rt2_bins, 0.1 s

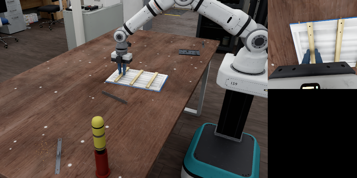R 243 -637 23, 0 0 -100, -11 99 0, 16. Base. Camera 1252 -32 603, -76 -40 -51, -46 89 0

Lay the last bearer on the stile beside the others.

0 128 128 127 128 128 128 255 128 128 128
